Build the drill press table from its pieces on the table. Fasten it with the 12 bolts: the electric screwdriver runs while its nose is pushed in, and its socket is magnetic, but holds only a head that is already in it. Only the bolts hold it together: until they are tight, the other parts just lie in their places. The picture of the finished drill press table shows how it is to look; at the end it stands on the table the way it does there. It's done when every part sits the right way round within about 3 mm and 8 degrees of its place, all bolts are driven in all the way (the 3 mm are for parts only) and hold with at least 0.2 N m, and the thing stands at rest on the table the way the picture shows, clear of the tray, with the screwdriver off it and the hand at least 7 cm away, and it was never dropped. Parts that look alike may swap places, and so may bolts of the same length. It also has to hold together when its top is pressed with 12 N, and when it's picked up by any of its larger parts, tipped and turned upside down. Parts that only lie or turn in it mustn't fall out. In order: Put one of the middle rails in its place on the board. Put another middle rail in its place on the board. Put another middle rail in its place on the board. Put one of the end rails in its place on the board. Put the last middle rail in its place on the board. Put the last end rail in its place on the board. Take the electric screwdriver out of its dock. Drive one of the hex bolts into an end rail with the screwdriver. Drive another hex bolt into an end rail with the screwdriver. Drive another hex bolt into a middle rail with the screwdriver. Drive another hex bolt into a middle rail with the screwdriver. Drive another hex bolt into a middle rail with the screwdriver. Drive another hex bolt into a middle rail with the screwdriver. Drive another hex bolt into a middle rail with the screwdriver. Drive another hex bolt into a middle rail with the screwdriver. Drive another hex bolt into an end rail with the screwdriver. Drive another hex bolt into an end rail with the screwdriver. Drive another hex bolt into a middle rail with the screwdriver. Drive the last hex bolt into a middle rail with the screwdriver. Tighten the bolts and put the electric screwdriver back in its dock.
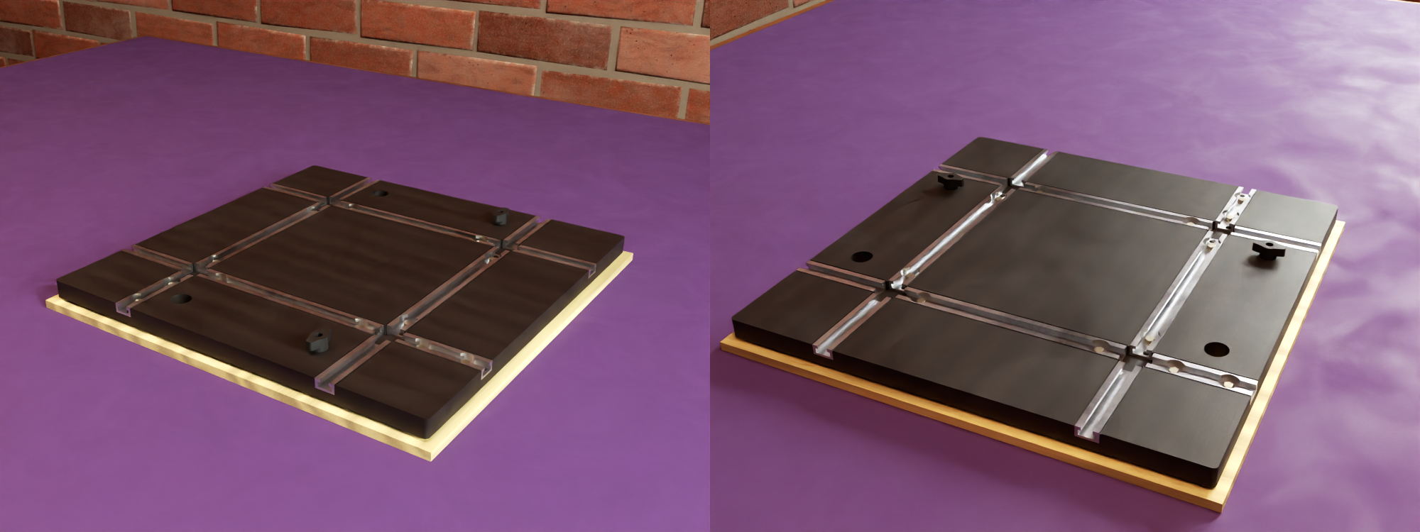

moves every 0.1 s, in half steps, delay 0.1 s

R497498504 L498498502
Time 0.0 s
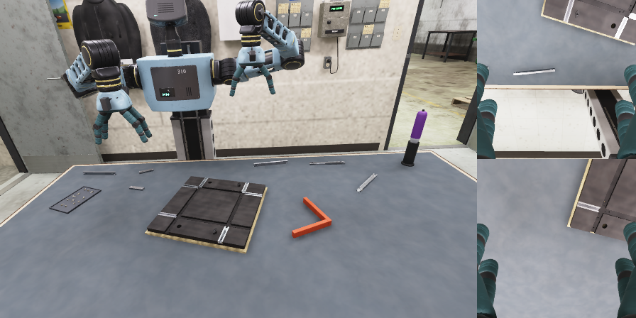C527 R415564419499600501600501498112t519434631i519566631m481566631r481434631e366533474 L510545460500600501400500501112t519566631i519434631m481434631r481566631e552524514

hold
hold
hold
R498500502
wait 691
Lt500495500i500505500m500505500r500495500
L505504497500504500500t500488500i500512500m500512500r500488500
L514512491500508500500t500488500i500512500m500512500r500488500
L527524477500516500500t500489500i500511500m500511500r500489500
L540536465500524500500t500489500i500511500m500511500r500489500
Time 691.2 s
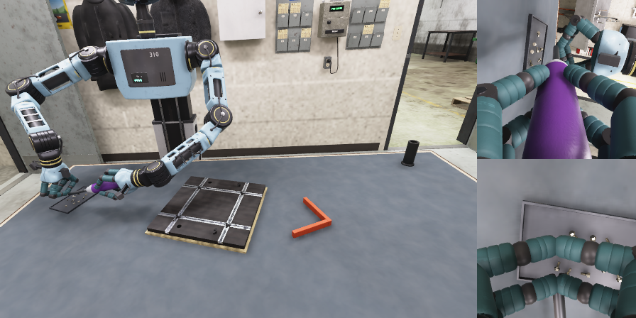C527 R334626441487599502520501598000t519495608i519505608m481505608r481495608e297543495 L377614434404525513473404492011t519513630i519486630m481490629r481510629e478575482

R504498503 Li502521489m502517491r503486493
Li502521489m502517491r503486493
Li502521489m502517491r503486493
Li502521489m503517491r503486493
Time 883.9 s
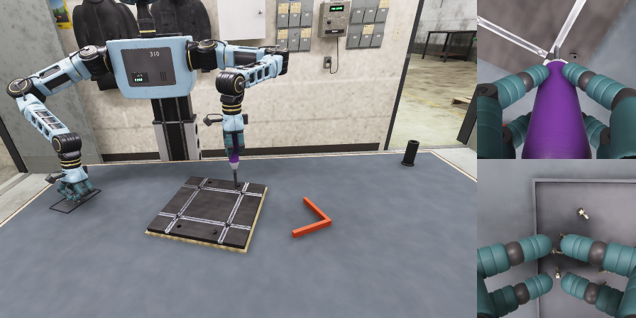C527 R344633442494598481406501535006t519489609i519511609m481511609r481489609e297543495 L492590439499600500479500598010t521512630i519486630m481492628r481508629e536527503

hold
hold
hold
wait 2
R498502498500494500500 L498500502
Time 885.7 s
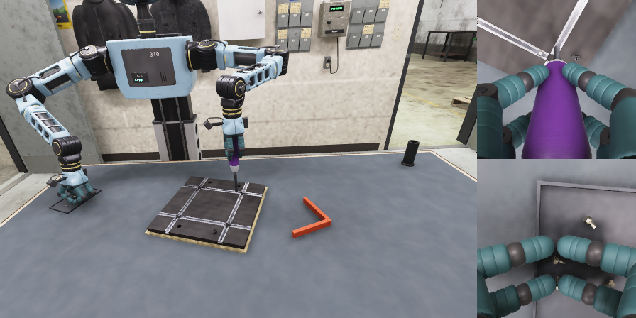C527 R344636441495598481404501528001t519491608i519508607m481508607r481492607e297543493 L492592438499600500479500598010t521512630i519486630m481492628r481508629e535527502

Rt500501500m500498500 L500502502
Rt500501500r500501500 L500502502
Rt500501500i500499500
Rt500501500r500502500
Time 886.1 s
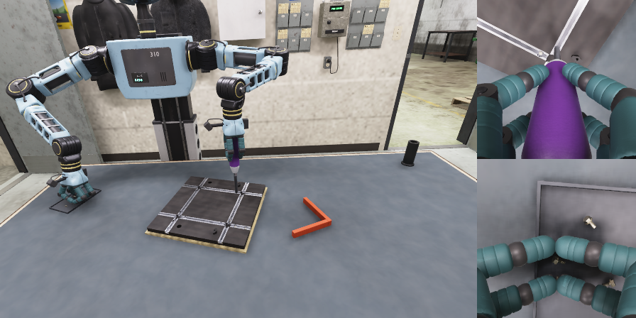C527 R344636441495598481404501528000t519492608i519507607m481507607r481493607e297543493 L492593438499600500479500598010t521512630i519486630m481492628r481508629e535527502

Rt500501500i500498500r500502499
Rt500501500m500498499 L500500502
Rt500502499
hold
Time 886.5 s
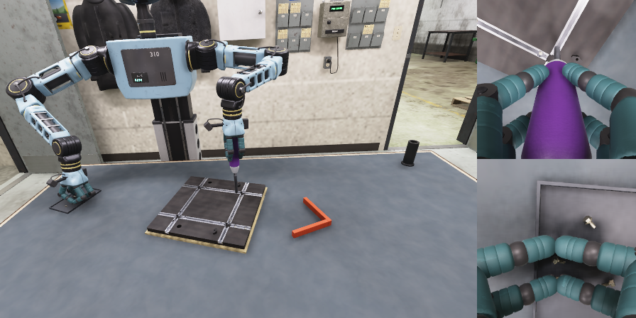C527 R344636441495598481404501528000t519492608i519506607m481506607r481494607e297543493 L492593438499600500479500598010t521512630i519486630m481492628r481508629e535527502

Rr500501500
hold
hold
Ri500498499
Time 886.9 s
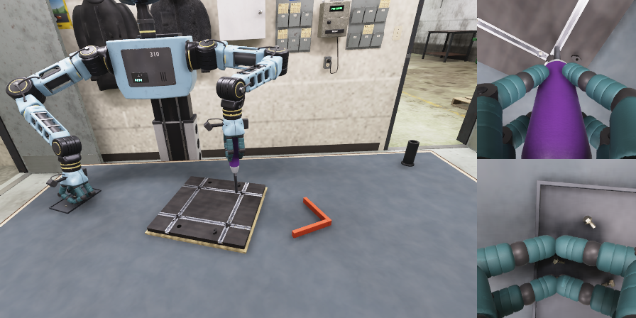C527 R344636441495598481404501528000t519493608i519506608m481506607r481494607e297543493 L492593438499600500479500598010t521512630i519486630m481492628r481508629e535528502

Rr500501499
hold
hold
hold
Rr500501500
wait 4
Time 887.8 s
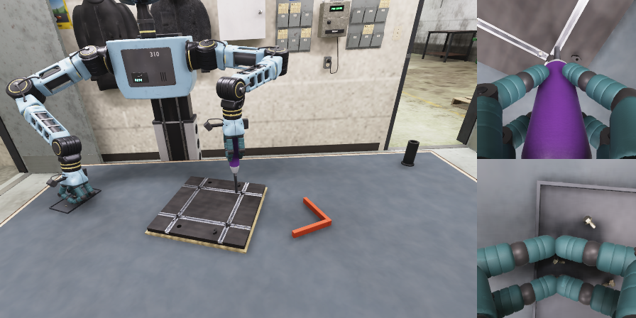C527 R344636441495598481404501528000t519493608i519506607m481506607r481494607e297543493 L492593438499600500479500598010t521512630i519486630m481492628r481508629e535528502

hold
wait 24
Rt500502499i500497498m500497499r500503498
R500500502t500505497i500493496m500494496r500506496 L500502502
Rt500507495i500491493m500491493r500509493 L500506502
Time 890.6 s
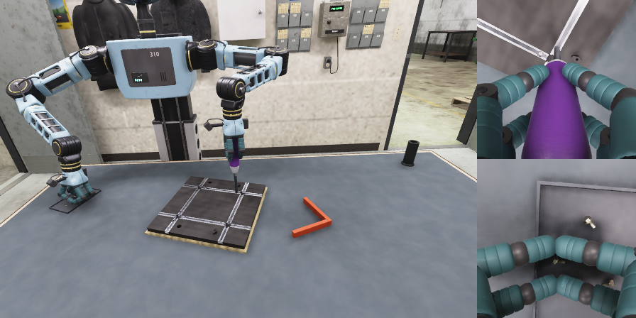C527 R344636441495598481404501528000t519493608i519506607m481506607r481495607e297543493 L492593438499600500479500598010t521512630i519486630m481492628r481508629e535528502

Ri500491493 L500508502r500485492
Rt500506496i500491493m500491493 L500510502
L500510502
hold
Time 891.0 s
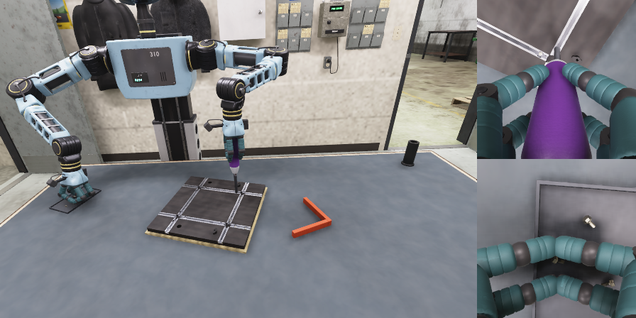C527 R344636441495598481404501528000t519494607i519505607m481505607r481495607e297543493 L492594438499600499479500598010t521512630i519486630m481493628r481508629e535528502

L500508502
hold
L500508502
hold
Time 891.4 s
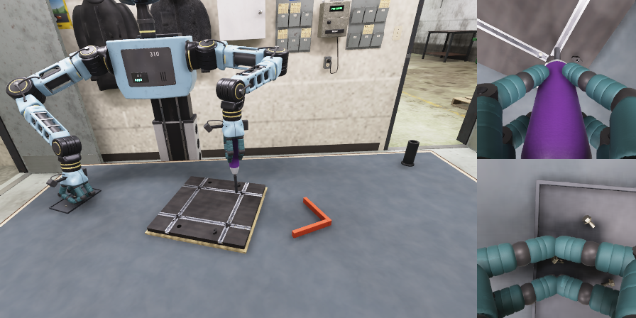C527 R344636441495598481404501528000t519494607i519505607m481505607r481495607e298543493 L492594438499600499479500598010t521512630i519486630m481493628r481508628e535528502

hold
hold
R500496502
R500490502
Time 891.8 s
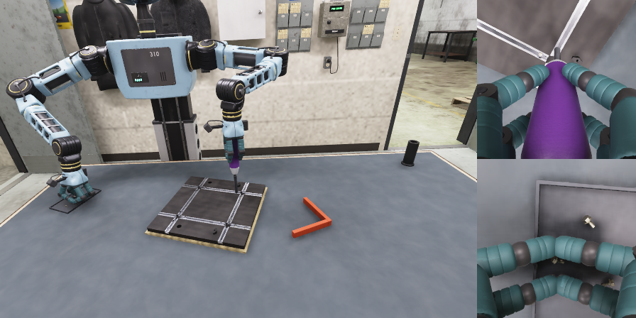C527 R344636441495598481404501528000t519494607i519505607m481505607r481495607e298543493 L492595438499600499479500598010t521512630i519486630m481493628r481508628e535528502

R500486500
R502480500
R500476500
R500472500 L500508502
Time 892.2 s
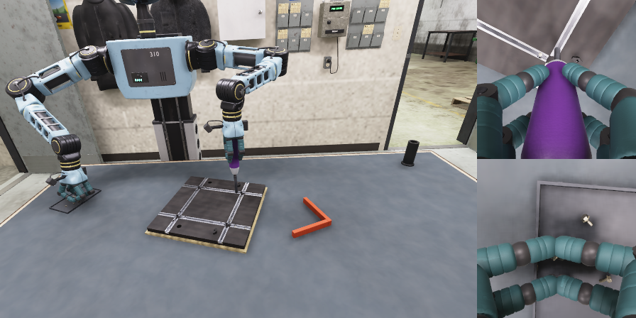C527 R344634441495598481404501528000t519494607i519505607m481505607r481495607e297542494 L492595438499600499479500598010t521512630i519486630m481493628r481508628e535528502

R500472500
R502474500
hold
hold
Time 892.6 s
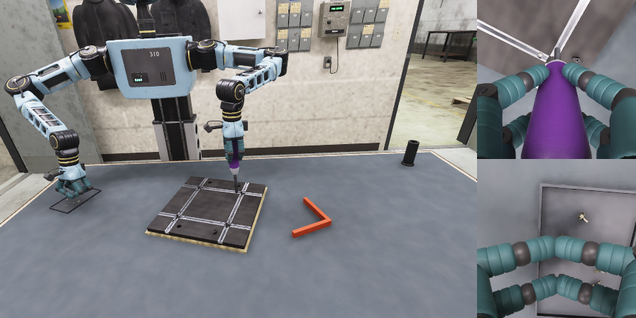C527 R344630441496598481404501528000t519494607i519505607m481505607r481495607e296541494 L492595438499600499479500598010t521512630i519486630m481493628r481508628e535528502

hold
R500498502 L502506502
hold
hold
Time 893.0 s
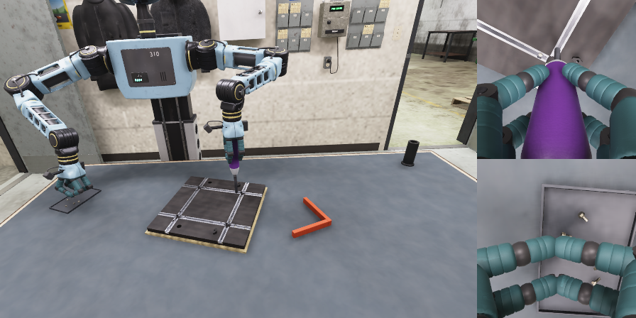C527 R344629441496598481404501528000t519494607i519505607m481505607r481495607e296540495 L492595438499600499479500598010t521512630i519486630m481493628r481508628e535528502

hold
L500506502
hold
hold
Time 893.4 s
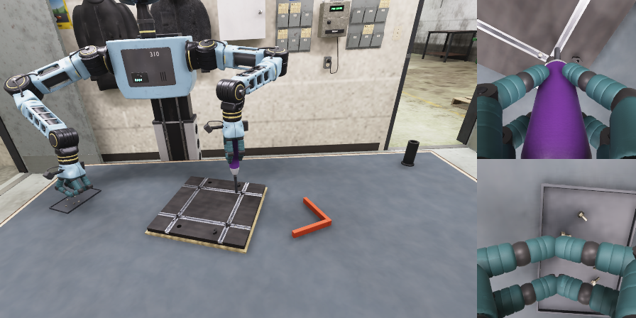C527 R344629441495598481404501528000t519494607i519505607m481505607r481495607e296540495 L492595438499600499479500598010t521512630i519486630m481493628r481508628e535528502

hold
hold
hold
Lt497489495i500523489m500512494r500483491
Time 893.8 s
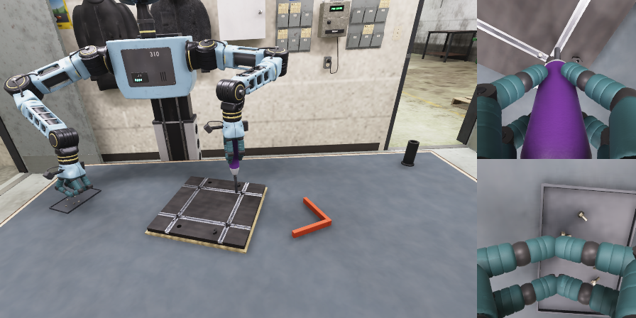C527 R344629441495598481404501528000t519494607i519505607m481505607r481495607e296540495 L492595438499600499479500598010t521511630i519485630m481495627r481509629e535528502

Li500521490m500514493r500485492
hold
hold
hold
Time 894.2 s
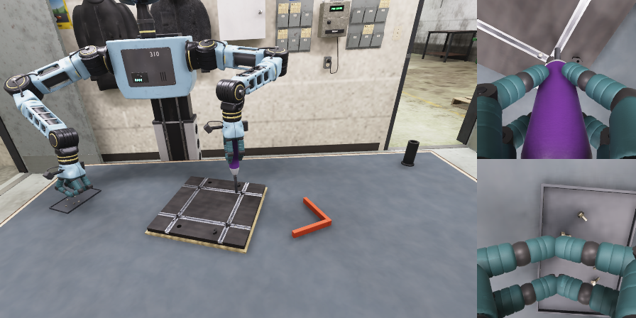C527 R344629441495598481404501528000t519494607i519505607m481505607r481495607e296540495 L492595438499600499479501598010t521512630i519486630m481494628r481508628e535528502

hold
Lt497489495i500519491m500512494r500487493
Lt497493497i500514494m500507497r500493496
Lt498496498i500509496m500503498r500497498
Lt498497499i500507498m500501500r500499500
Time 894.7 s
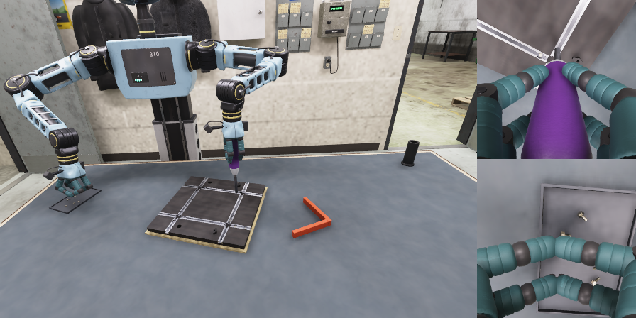C527 R344629441495598481404501528000t519494607i519505607m481505607r481495607e296540495 L492595438499600499479501598011t521513630i519486630m481493628r481509628e535528502

Lt498498500i500505499m500499501r500501501
Lt498498500i500503499m500497501r500502501
Lt498499500r500503501
Li500502500m500496502
Lr500504501
Lt498499500i500501500m500496502
Lt498500500
Lr500505502
Lm500495502
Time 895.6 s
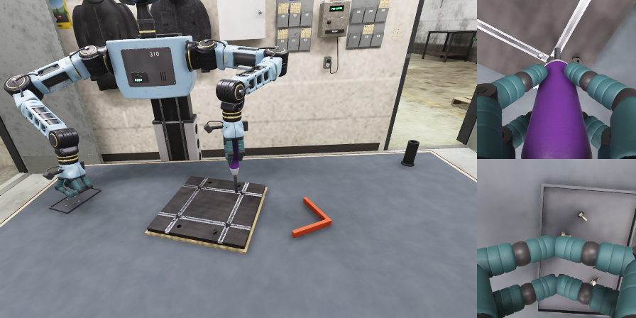C527 R344629441495598481404501528000t519494607i519505607m481505607r481495607e296540495 L492595438499600499479501598013t520514631i519484631m481492628r481509629e535528502

Lt499497499i500505498m500499500r500501500
Lt499491497i500512495m500507497r500493497
Lt499486494i500520491m500514493r500485493
Lt498486493i500521490m500515492r500485492
hold
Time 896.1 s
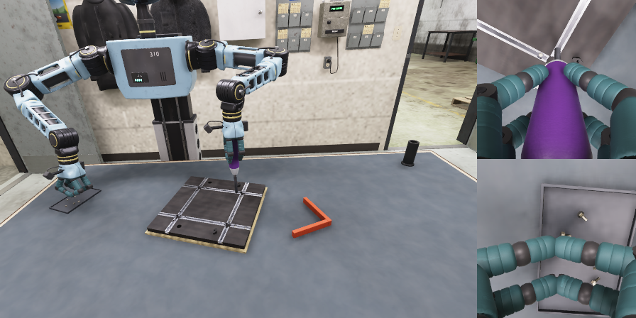C527 R344629441495598481404501528000t519494607i519505607m481505607r481495607e296540495 L492595438499600499479501598011t521513630i519485630m481493628r481508628e535528502

L500500502
L500492502t498487495
L499482504
L499470504
L500456502
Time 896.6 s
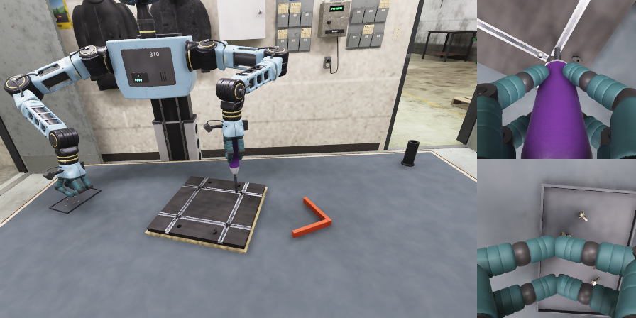C527 R344629441495598481404501528000t519494607i519505607m481505607r481495607e296540495 L492594438499600500479500598011t521513630i519486630m481493628r481508628e535528502

L500446502t498487494
L500452502
L500464500
L500478500
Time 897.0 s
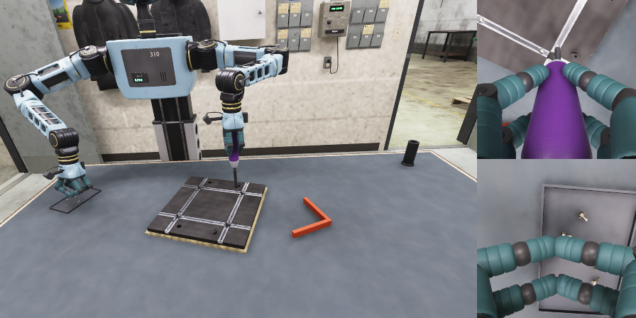C527 R344629441495598481404501529000t519494607i519505607m481505607r481495607e295540495 L492587438499600499479500598011t521513630i519486630m481493628r481508628e536526503

hold
hold
hold
hold
hold
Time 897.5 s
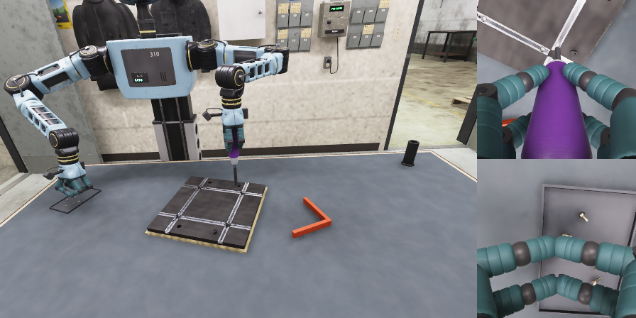C527 R344629441495598481404501528000t519494607i519505607m481505607r481495607e296540495 L492585438499600500479500598011t521513630i519486630m481493628r481508628e536526502

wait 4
Lr499486493
hold
hold
hold
Li499521490
hold
hold
hold
Li499521490r499486493
Li499521490m499514493r499486493
Li499521490m499514493r499486493
Li499521490m499514493r499486493
Li499521490r499486493
Li499521490r499486493
Li499521490m499514492r499486493
Li499521490m499514492r499486493
Li499521490m499514492r499486493
Li499521490r499486493
Li499521490r499486493
Li499521490r499486493
Li499521490m499514493r499486493
Li499521490m499514493r499486493
Li499521490m499514492r499486493
Li499521490m499514492r499486493
Li499521490m499514492r499486493
Li499521490m499514492r499486493
Li499521490m499514492r499486493
Li499521490m499514492r499486493
Li499521490m499514492r499486493
Li499521490m499514492r499486493
Li499521490m499514492r499486493
Li499521490m499514493r499486493
Li499521490m499514493r499486493
Li499521490m499514492r499486493
Li499521490m499515492r499486493
Li499521490m499515492r499486493
Li499521490m499514492r499486493
Li499521490m499514492r499486493
Li499521490m499514492r499486493
Li499521490m499514492r499486493
Li499521490m499514492r499486493
R500500502500502500500 L495496503500498502500i499521490m499514492r499486493
R499500504500506500500 L487496505501492506500i499521490m499514492r499486493
R499498506500512500500 L472494506501484513500i499521490m499514492r499486493
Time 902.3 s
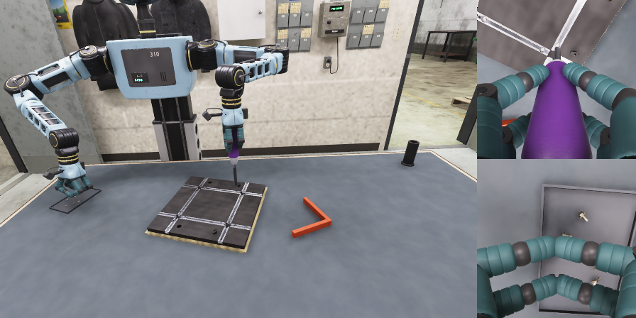C527 R344629441495598481404501529000t519494607i519505607m481505607r481495607e296540495 L492585438498600500479500598011t521513630i519486630m481493628r481508628e536526502

R498498510500518500500 L455494509504476519500i499521490m499514492r499486493
R499498514500526500500 L436494511507466526500i499521490m499514493r499486493
R498498518500532500500 L421494514509458533500i499521490m499514493r499486493
R498498520500536500500 L410496518513450537500i499521490m499514492r499486493
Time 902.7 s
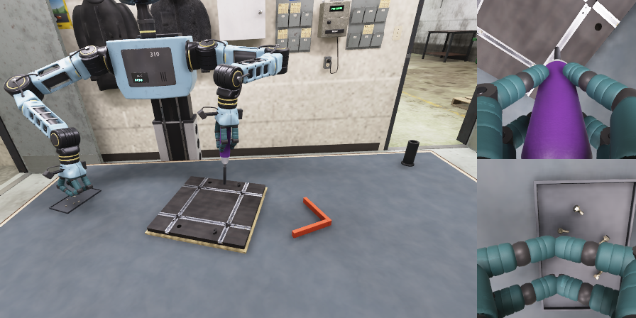C527 R344628442493598482408501540000t519494607i519505607m481505607r481495607e296541495 L484585439487599501465494593011t521513630i519486630m481493628r481508628e535526502

R498498520500540500500 L404498519518448543500i499521490m499515492r499486493
R496498520500542500500 L402502518522448543500i499521490m499515492r499486493
R498498520500542500500 L398508517524448544500i499521490m499515492r499486493
R498498520500540500500 L398516517528448543500i499521490m499515492r499486493e493514486
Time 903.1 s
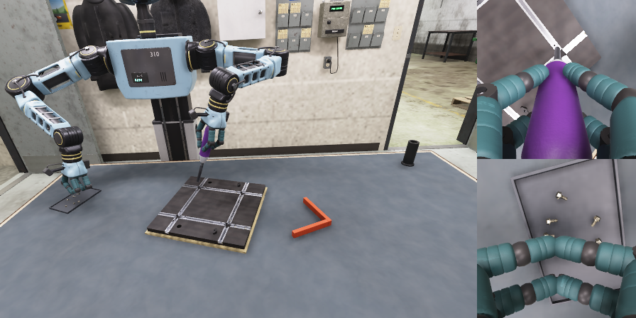C527 R344628445489598484420501559000t519494607i519505607m481505607r481495607e296542495 L468585442464593504443475578011t521513630i519486630m481493628r481508628e535528501

R498498520500540500500 L396522519530450543500i499521490m499515492r499486493
R496496518500540500500 L394530521534452542500i499521490m499515492r499486493
R496496518500542500500 L392534520536454542500i499521490m499515492r499486493
R498496518500542500500 L388538517540456541500i499521490m499515492r499486493
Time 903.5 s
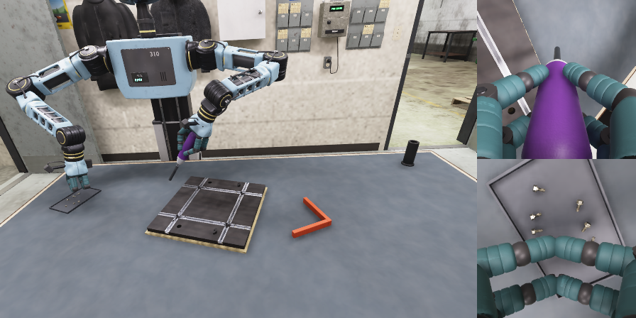C527 R344628449486598487436501576000t519494607i519505607m481505607r481495607e296542496 L450589444442581506433448553011t521513630i519486630m481493628r481508628e533531499

R498498520500542500500 L388542517540460541500i499521490m499515492r499487493
R498498520500540500500 L388546517543462540500i499521490m499515492r499487493
R498498520500540500500 L388550519545466540500i499521490m499515492r499487493e460562465
R498498520500540500500 L388554519545468538500i499521490m499515492r499487493
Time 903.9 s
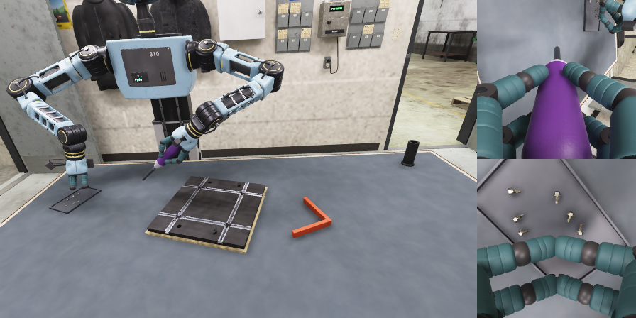C527 R344628452483598490456501590000t519494607i519505607m481505607r481495607e296543497 L431596447424564509439424523011t521513630i519486630m481493628r481508628e529539494

R498498520500540500500 L388556517546472536500i499521490m499515492r499487493
R498498520500542500500 L388556517544474534500i499521490m499515492r499487493
R498498520500542500500 L388554517544478532500i499521490m499515492r499487493
R498498520500540500500 L394550519541480529500i499521490m499515492r499487493
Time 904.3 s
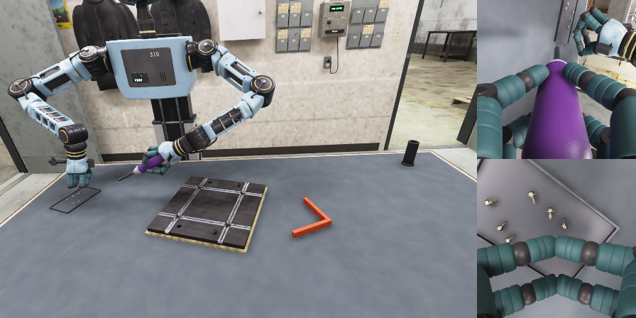C527 R343627455481598494478502598000t519494607i519505607m481505607r481495607e295544497 L412605449411545510455411492011t521513630i519486630m481493628r481507628e520552488

R498498520502540500500 L402546518535484526500i499521490m499515492r499487493
R499496516502536500500 L419538518526488520500i499521490m499515492r499487493
R499496514500532500500 L436528513518494514500i499521490m499515492r499487493
R499498512500526502500 L455518511511496508500i499521490m499515492r499487493
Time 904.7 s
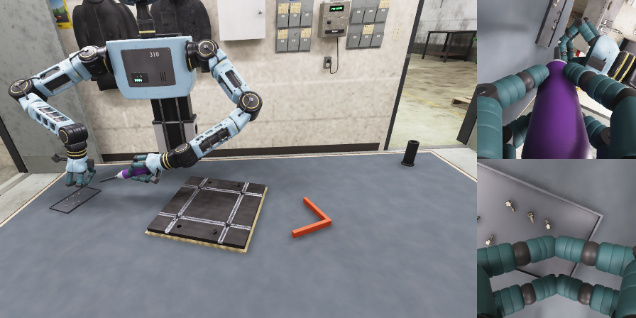C527 R343627457481598499500501600000t519494607i519505607m481505607r481495607e295545498 L396612452405530510469410471011t521513630i519486630m481493628r481507628e508565488

R500498510500520502500 L470510506i499521490m499515492r499487493
Re501496494 L485506505i499521490m499515492r499487493
R501498504500506500500 Li499521490m499515492r499487493
Li499521490m499515492r499487493
